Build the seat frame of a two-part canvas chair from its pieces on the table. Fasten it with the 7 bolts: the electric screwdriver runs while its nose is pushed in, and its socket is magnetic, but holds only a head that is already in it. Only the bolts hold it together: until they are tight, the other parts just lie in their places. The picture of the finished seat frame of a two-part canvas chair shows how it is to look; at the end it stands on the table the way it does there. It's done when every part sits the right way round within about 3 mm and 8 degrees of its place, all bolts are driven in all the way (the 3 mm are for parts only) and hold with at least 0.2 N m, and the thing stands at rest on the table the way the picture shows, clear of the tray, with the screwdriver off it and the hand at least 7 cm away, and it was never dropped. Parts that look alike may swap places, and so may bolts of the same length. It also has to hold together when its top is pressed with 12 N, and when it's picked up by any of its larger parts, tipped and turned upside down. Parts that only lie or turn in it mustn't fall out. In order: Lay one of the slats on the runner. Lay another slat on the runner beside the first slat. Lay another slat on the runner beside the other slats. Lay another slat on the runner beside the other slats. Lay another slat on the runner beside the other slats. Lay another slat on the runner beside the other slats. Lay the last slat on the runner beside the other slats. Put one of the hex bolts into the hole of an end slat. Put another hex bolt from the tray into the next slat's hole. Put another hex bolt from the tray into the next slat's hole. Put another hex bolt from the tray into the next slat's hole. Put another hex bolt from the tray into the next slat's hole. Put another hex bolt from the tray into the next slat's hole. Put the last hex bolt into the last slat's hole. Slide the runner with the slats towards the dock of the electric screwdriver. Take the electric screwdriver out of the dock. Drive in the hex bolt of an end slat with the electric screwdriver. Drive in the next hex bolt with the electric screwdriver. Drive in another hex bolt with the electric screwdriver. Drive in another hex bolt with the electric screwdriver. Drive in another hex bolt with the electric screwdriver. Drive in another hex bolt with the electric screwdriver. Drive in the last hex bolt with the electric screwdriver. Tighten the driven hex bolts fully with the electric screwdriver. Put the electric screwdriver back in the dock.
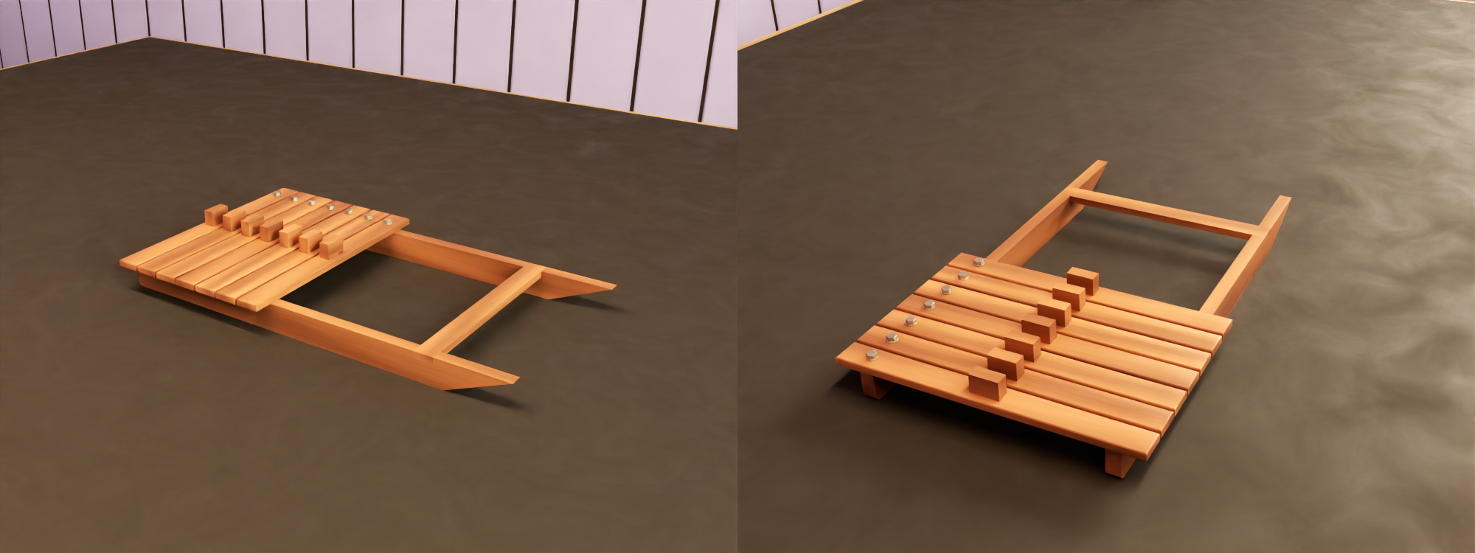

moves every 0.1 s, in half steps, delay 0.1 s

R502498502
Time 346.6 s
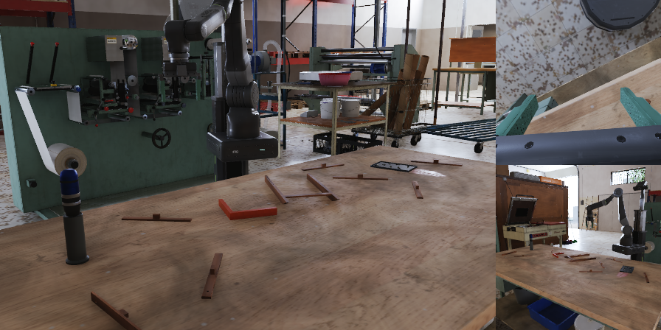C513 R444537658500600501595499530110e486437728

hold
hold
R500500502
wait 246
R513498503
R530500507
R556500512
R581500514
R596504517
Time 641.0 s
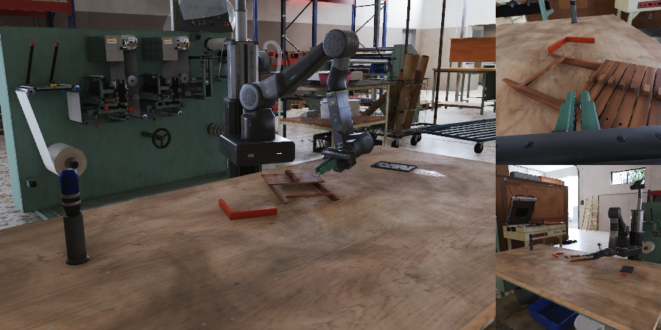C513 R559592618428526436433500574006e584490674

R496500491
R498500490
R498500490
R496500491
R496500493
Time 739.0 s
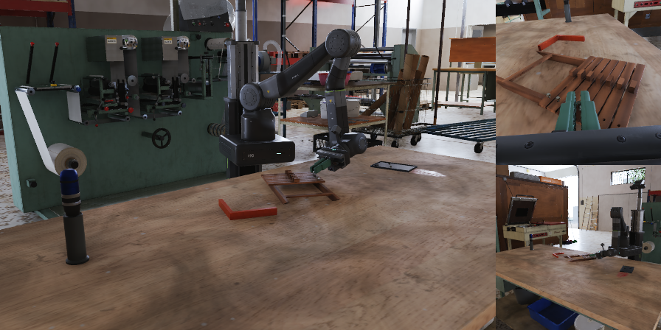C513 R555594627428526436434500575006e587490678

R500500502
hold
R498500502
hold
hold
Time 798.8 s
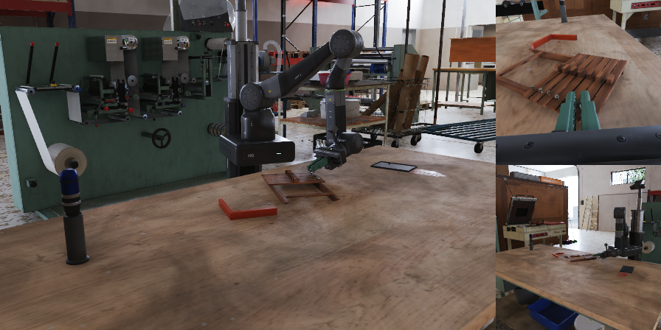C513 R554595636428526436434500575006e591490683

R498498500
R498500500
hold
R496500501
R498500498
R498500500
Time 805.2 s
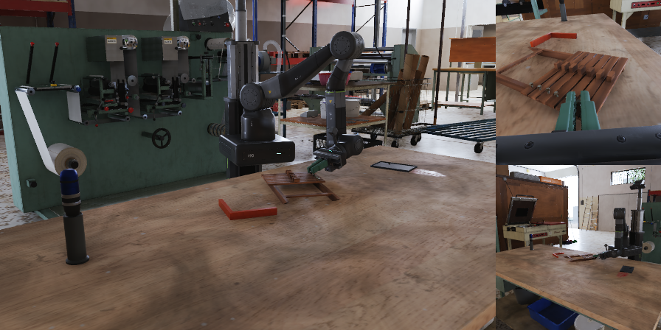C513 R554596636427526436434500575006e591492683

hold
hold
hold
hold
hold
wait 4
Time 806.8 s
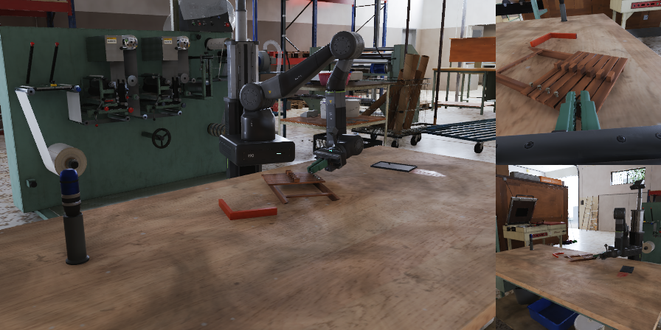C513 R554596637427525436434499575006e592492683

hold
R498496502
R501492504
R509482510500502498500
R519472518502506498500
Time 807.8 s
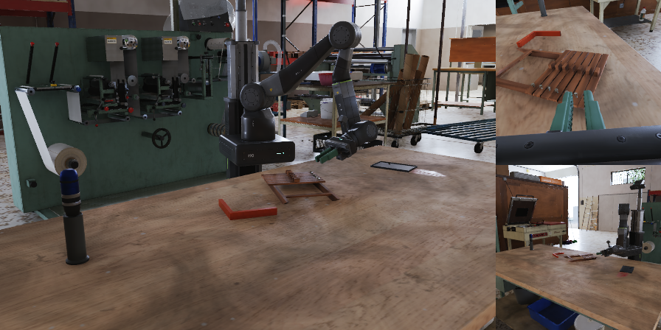C513 R564588645419536453450500587014e591482694

R559496552510558471500
R561496552505560470500
R563496549503560469500
R566496546499558469500
R566496546497558468500
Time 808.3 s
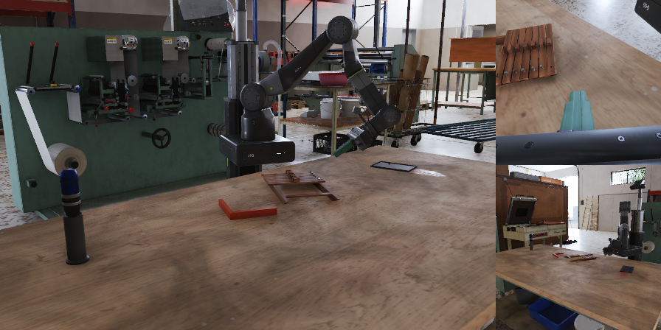C513 R580587658420560500501500600000e589477696

R568498544493560469500
R569498542489560470500
R571498541487560472500
R569498540484560473500
R566498538482560475500
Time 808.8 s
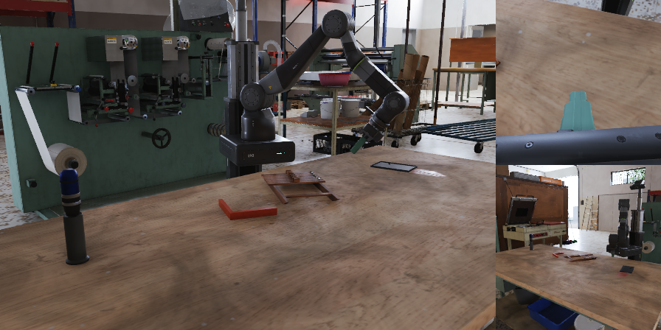C513 R600587670448580530551501586000e584472696

R566500536479560478500
R565502534477558481500
R567500532473558482500
R567500532472558484500
R564500530471558488500
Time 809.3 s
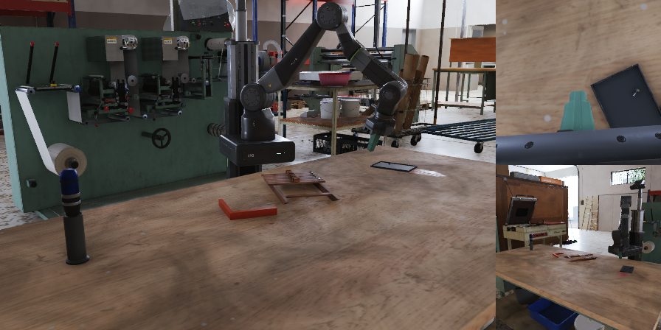C513 R619588679482594530588501547000e580464703

R560502529471558490500
R558500528472554492500
R550504523475548498500
R539512520479538499500
R526520515485526499500
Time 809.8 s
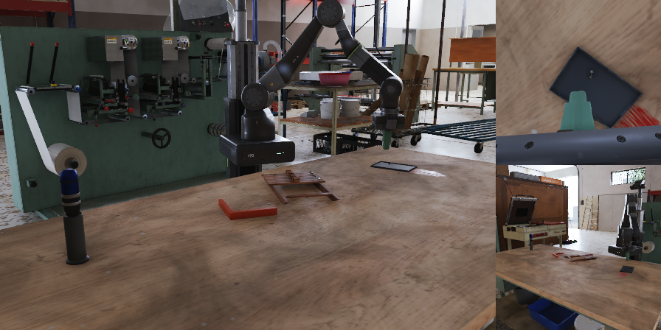C513 R635589686499600508600501498000e582461715

R514520509492516500500
R507516505
R500512500
R498508500
hold
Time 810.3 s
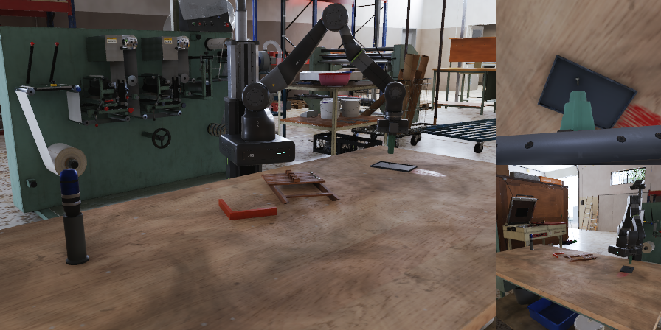C513 R639594688499600501599501485000e586465718

hold
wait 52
R498500500
R497510505
R498522509
R499530513
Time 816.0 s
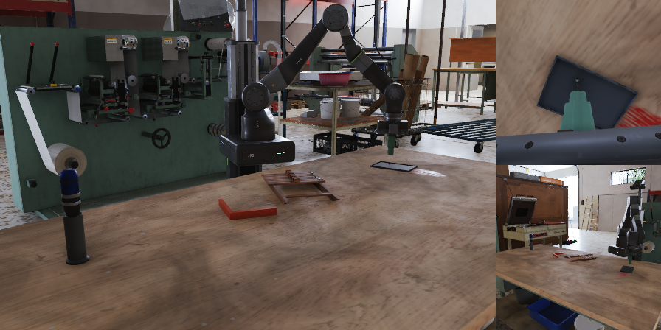C513 R639595689499600501599501485000e587465718

R497532515
R498526511
R499518506
R500512502
R500506500
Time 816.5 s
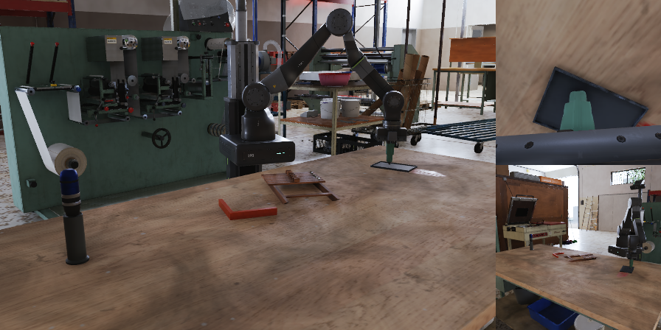C513 R640602691499600501599501485000e591469719

R496502493
R495502487
R495502487
R498500490498502500500
R497490495
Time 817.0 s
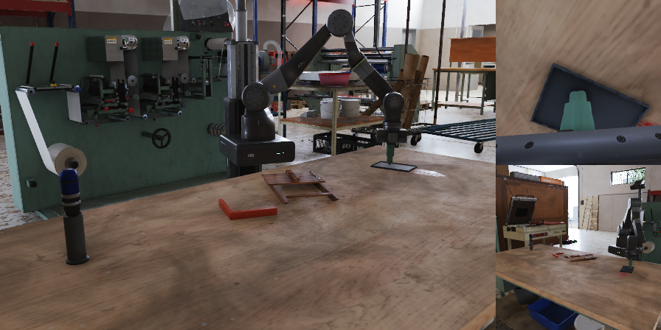C513 R639603690500600501599501485000e591470718

R497478497496500501500
R497470497492500500500
R497472497490500500514
R497478497492500502510
R498482498494500501500
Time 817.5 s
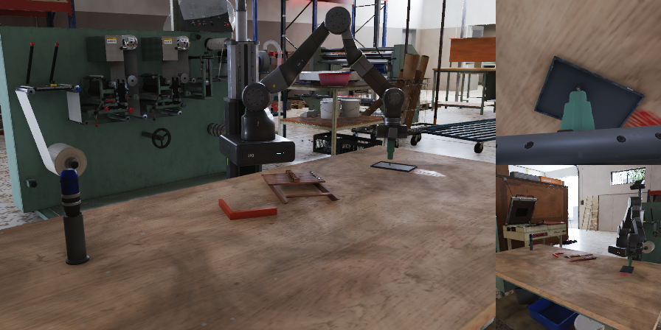C513 R639598688499600496599500484000e589467719

R498488498494500501500
R498492500
hold
hold
hold
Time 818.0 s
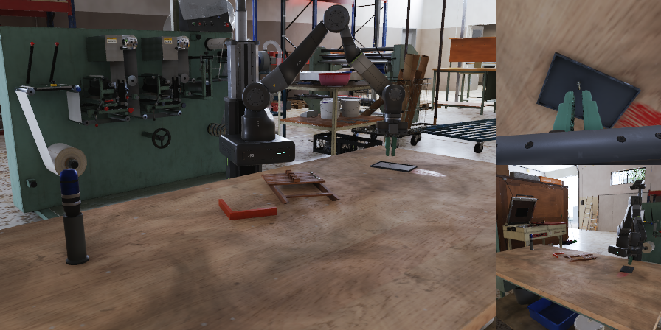C513 R639596688498600492599501484010e588466721

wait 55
R498500500
R499510504
R500520510500502500500
R501528514500504500500
R503530514500504498500
R500526508
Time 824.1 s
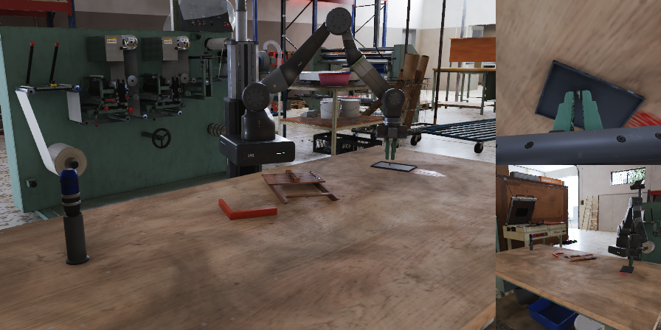C513 R640600690498600492598501482010e590468721

R499518504500502500500
R498512502
R498508500
hold
R498500498500500500490
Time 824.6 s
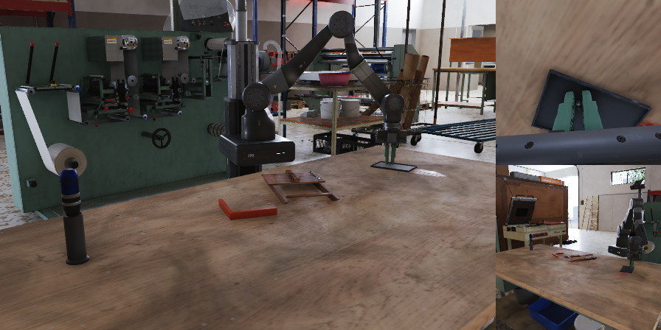C513 R640605691498600492598501481010e593471721

hold
hold
hold
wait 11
R498496500
R496478501500498500500
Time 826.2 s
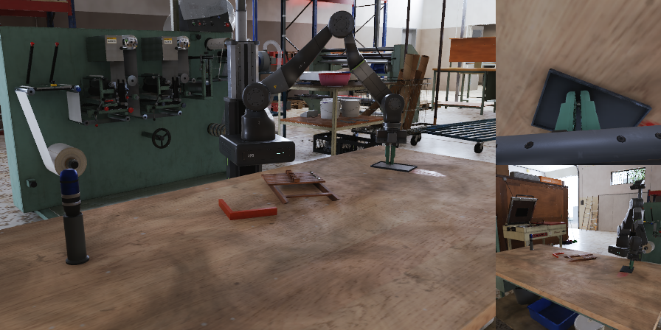C513 R640605691498600492598501481006e593471721

R492460500502494500500
R481450496510482498500
R465454492518470498500
R452464486525458500500
R443476484529450502500
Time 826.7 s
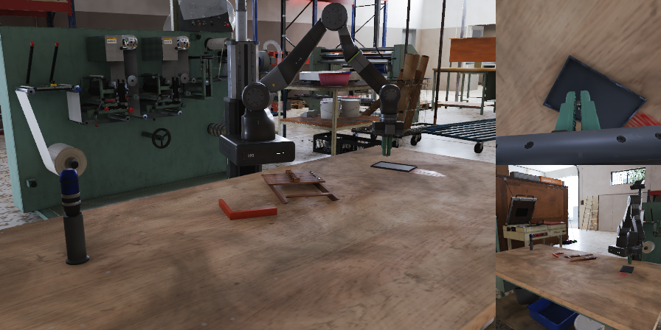C513 R634595689500600501600500498006e586464719

R438486481532446505500
R434490482531444509500
R432492481529444512500
R430492481528444514500
R430492479527444518500
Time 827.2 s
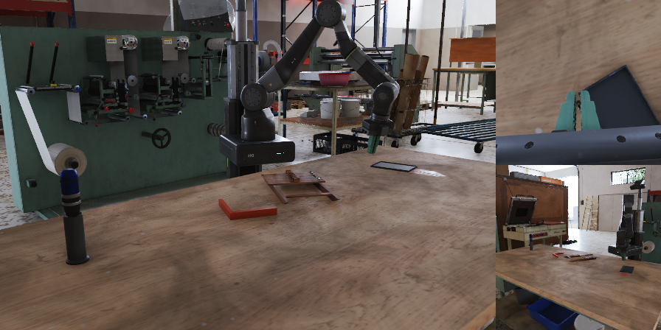C513 R617591685486596526589500546006e580462708

R429492475525442521500
R428494473522444524500
R430492471520444524500
R430492471516444527500
R427490470515444527500
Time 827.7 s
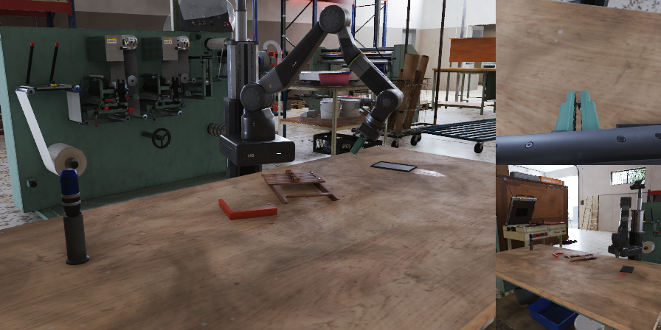C513 R599589678453583530554500584006e583468701

R427492470511444530500
R429492467507442531500
R433494466503442532500
R434496464501444533500
R434494462497444531500
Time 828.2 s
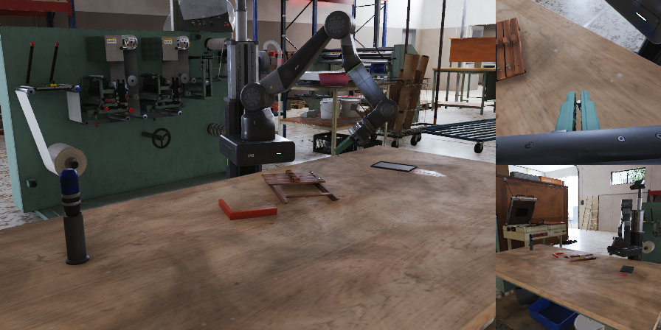C513 R580587669423563504505499600006e588473701

R436494461495442530500
R438496463491442531500
R441498464488442529500
R445502465485444526500
R449508467486450522500
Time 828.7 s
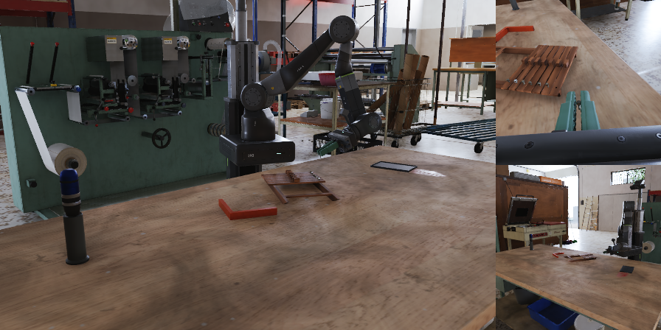C513 R564586659417538459455499589006e592477703

R459516473489462515500
R468522479492476508500
R478522486495488503500
R486518491498496502500
R491512496
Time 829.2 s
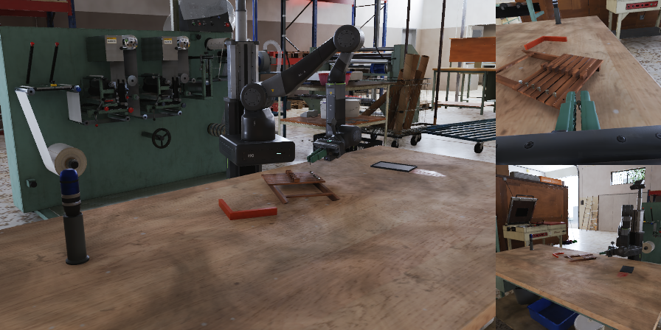C513 R555591652427526436434500575006e596485698

R495506497
R498502498
hold
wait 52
R497498497
R496500491
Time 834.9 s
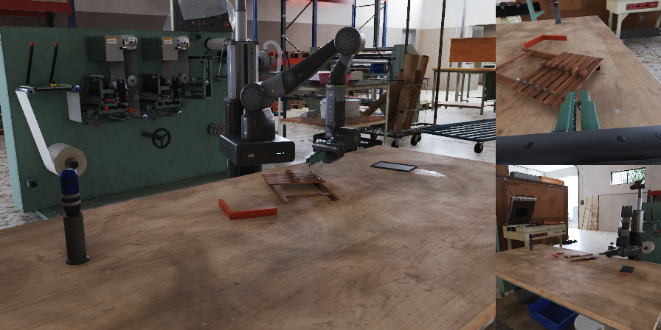C513 R555592652427525436434499575006e597487697

R495500489
R496500491
R496500491
R497500488
R497500488
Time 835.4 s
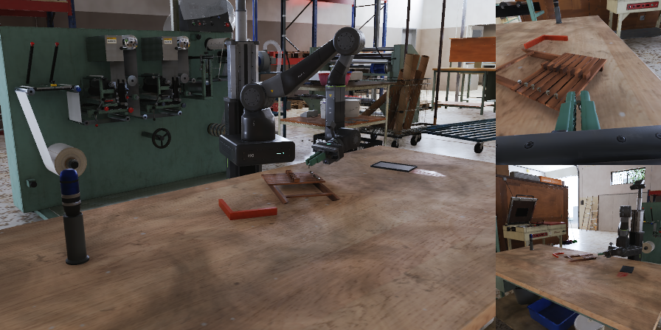C513 R554593649427525437434499575006e595488694

R498500490
R498500490
R498500490
R496500491
R496500491
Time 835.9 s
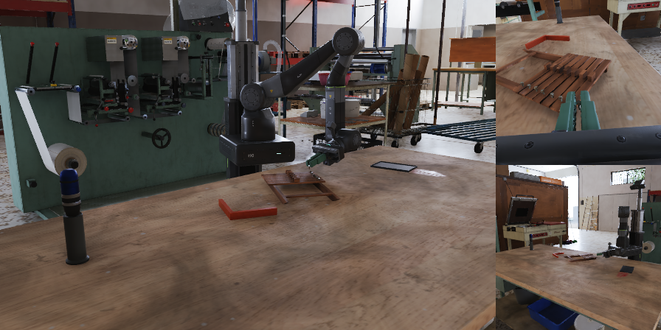C513 R554593646427525437434499575006e594488691

R498500490
R498500490
R497500488
R495500489
R496500491
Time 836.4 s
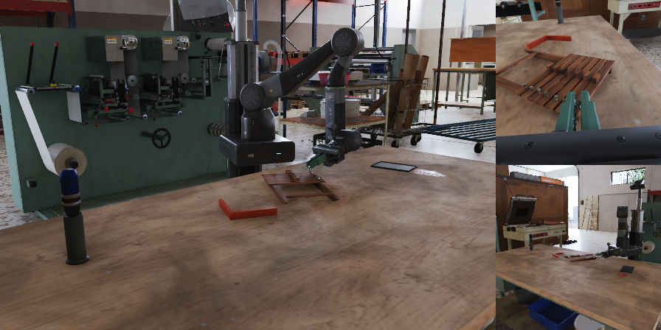C513 R554593643427525437434499575006e593488688

R499502494
R499504496
R498504498
R496502501
hold
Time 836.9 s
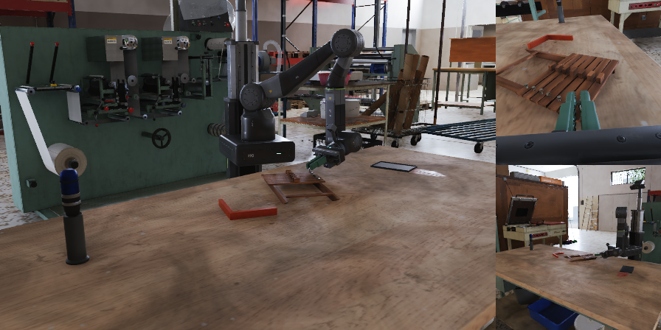C513 R554594641427525437434499575006e593489687

R496500501
R496502501
hold
R498498500
hold
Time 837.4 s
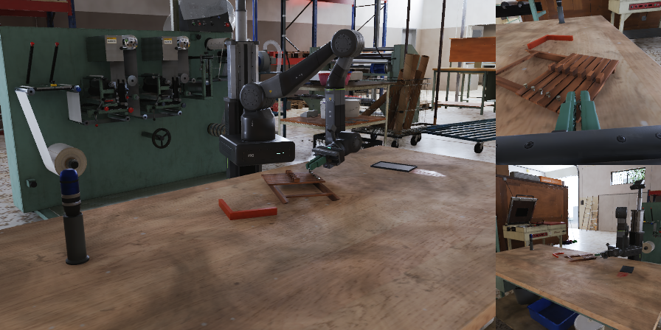C513 R553594641427525436434500575006e593490687

hold
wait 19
R497498503
hold
hold
R496500501
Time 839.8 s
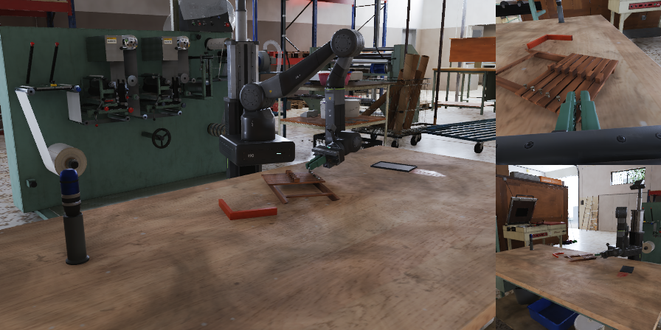C513 R553594641427525436434499575006e593489687

R498502500
hold
R500500500
hold
hold
R498502502
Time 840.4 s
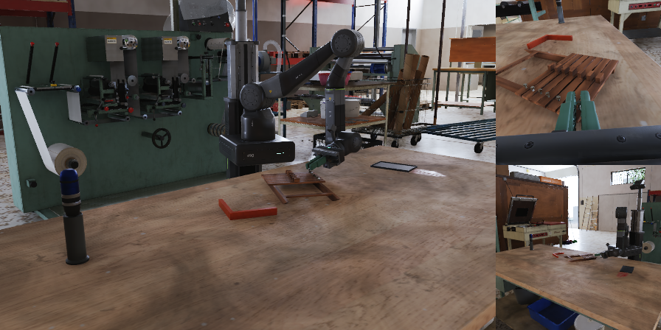C513 R553594641427525437434499575006e593490687

R498502500
hold
hold
R498504500
R498506500
